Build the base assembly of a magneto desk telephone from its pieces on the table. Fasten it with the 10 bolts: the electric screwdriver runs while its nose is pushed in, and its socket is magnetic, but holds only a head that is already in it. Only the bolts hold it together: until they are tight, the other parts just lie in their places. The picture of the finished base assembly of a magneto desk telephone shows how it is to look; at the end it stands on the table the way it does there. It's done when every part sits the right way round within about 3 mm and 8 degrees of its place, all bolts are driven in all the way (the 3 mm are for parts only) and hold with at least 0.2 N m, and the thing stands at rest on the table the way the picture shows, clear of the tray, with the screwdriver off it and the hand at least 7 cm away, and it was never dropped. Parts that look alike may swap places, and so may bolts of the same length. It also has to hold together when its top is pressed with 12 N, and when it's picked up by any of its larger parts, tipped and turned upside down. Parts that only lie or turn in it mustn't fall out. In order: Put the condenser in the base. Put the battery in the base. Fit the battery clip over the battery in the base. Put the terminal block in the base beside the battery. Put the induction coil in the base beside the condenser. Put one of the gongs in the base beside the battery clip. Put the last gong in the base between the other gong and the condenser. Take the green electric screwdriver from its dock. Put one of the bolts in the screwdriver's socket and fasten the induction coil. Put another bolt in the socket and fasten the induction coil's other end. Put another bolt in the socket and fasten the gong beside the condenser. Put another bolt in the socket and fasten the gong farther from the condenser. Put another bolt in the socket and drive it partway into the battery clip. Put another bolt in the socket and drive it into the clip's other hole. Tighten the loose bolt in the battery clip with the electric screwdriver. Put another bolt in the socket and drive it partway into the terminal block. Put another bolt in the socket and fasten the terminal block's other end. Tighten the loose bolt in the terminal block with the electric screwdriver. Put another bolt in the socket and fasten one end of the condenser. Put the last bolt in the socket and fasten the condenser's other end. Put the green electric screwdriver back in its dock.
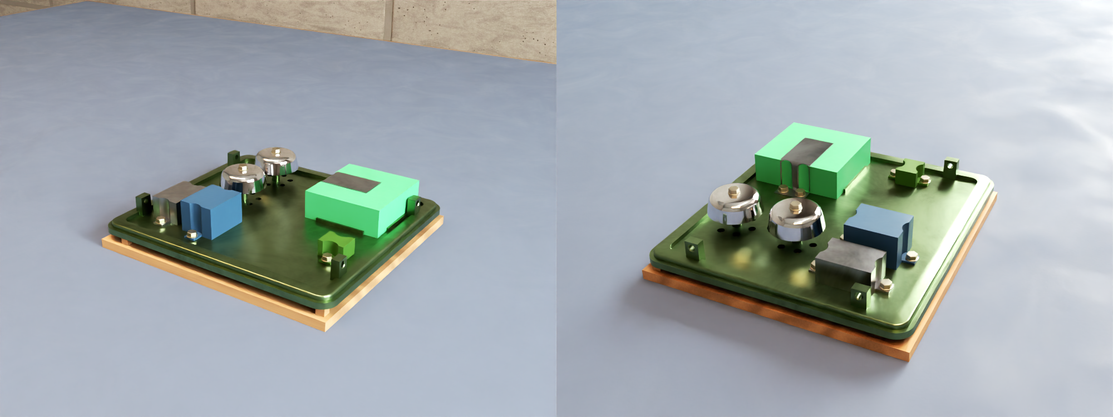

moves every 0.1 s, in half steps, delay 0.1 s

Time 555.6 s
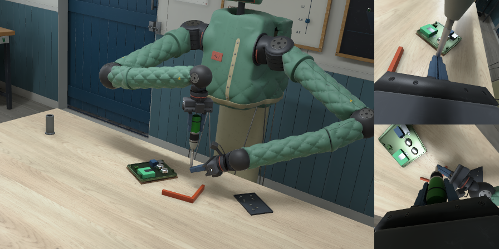C520 R523665672500600499598500521036e430637754 L523708672419546537542501591001e685638668

hold
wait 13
R500500504e501494497
R500500504500498500500e497478497
R498500505500468500500e490456496
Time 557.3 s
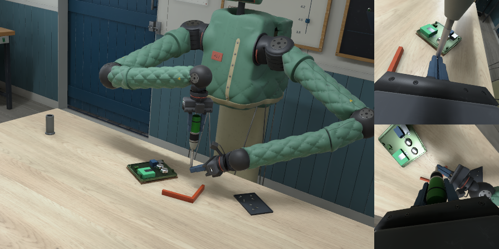C520 R523665672500600499598500521036e429637754 L523708672419546537542501591002e685638668

R498498505500432500500
R499498503500406500500
R499498503500394500500e501476491
R499498503500390500490
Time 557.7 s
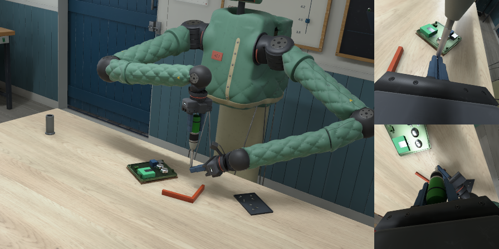C520 R523665672500600499581500558035e427629754 L523708672419546537542501591002e684638668

R500496504500388500490
R500494504500386500490
R501496502501390502490
R501496502501388502500e505478491 L501496502
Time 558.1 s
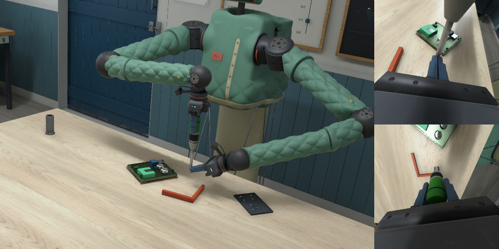C520 R522666672501600499516501599036e426624753 L523708672419546537542501591002e685638668

R499496503501388502500
R497494503500384500500
R497496503501386502500
R498494501501410502500
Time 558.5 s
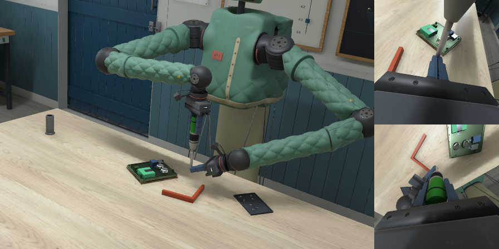C520 R522666672500600500440500580036e425620753 L523708672419546537542501591001e684638668

R498494501501454502500
R499496503
hold
hold
